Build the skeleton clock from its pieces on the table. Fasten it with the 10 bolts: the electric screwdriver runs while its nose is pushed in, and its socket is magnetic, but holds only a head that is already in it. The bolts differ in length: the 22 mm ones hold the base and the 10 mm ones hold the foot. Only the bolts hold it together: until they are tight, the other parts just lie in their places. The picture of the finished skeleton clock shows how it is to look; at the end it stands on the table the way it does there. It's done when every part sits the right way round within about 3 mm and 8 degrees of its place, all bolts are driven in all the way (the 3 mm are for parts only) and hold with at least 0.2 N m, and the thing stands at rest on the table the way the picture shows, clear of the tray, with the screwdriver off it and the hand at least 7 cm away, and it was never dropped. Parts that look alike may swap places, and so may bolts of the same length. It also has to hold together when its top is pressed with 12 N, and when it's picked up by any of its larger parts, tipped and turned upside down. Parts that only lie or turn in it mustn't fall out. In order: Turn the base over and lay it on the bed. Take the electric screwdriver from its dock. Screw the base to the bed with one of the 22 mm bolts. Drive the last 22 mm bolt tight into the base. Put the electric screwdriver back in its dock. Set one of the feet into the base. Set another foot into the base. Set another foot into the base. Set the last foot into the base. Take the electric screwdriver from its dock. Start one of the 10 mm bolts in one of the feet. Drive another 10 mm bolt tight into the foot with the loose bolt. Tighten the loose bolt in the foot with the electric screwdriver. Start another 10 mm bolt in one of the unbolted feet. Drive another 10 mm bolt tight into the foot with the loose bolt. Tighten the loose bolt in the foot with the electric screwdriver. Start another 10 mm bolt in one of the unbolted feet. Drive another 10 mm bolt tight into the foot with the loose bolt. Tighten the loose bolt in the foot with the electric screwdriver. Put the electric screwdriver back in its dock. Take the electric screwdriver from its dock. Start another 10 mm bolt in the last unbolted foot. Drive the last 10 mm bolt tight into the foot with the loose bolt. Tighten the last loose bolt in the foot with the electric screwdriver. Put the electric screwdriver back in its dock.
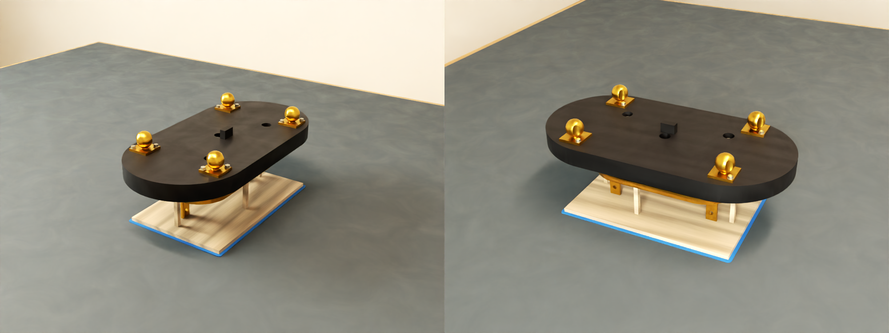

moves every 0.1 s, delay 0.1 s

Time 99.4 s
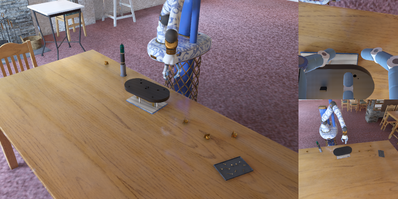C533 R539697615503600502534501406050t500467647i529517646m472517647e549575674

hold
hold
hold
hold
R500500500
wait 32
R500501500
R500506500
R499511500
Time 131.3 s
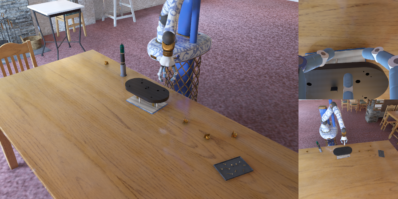C533 R531700614499600496516497401054t500465647i530518646m470518647e549575673

R468498511491527504500t500495500i504502500m496502500
R468497511490527503500t500498500i501500500m499501500
R469497510489527503500t500496500i503502500m496502500
R469497509489527502500t500498500
R471498508489525501500m498501500
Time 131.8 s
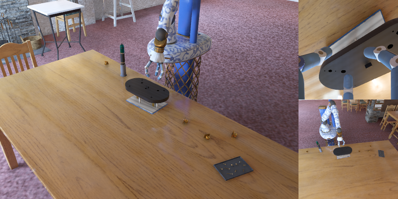C533 R510698620487597482465479409062t500461647i533519646m467519647e548572677

R473498508489523501500
R480498506491517501500i501500500
R488499504494510501500
R494500502497505500500
R498500501
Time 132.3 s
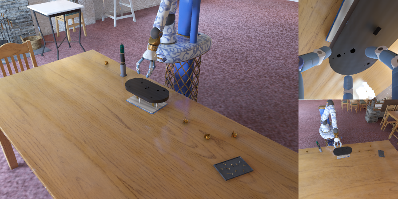C533 R496696624477593472436464432065t500459647i535520646m465520647e542570679

hold
hold
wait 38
R500500500
R500504499
R500508498
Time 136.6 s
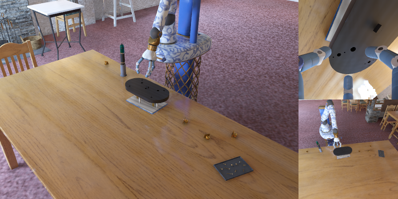C533 R495696625477593472435463433065t500459647i535520646m465520647e541570679

R499512498
R499515498
R498513499
R499510499
R499507499
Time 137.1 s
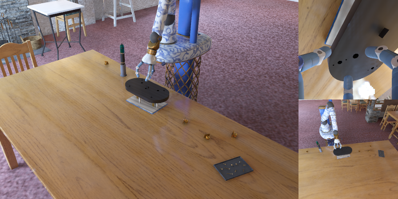C533 R495703623477593472435464433065t500459647i535520646m465520647e536573674

R498504499
R498502498
R499500498
R499500498
hold
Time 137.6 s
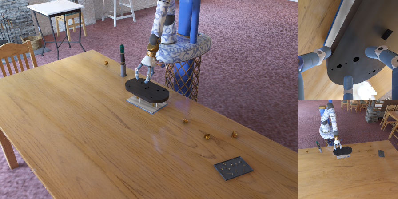C533 R494705623477593472435464433065t500459647i535520646m465520647e533575672

R499500499
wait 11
Rt500501499
hold
hold
hold
hold
Rt500502500
hold
Rt500502501
